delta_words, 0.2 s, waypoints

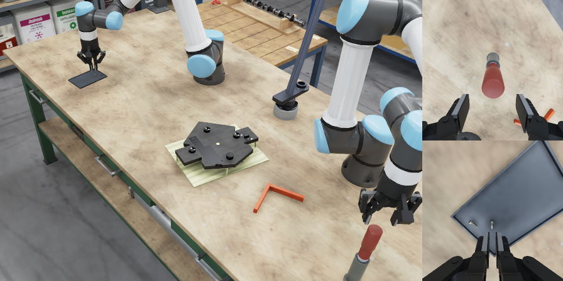R -501 1017 1719, 0 100 3, -99 0 -13, 8. L 445 785 666, 0 100 1, -100 0 4, 60. Camera 1063, 3 64 77, 100 -4 0

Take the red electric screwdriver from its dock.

R right 1 down 9 near 1 cw 2 open 1 L down 28 tipaway 0
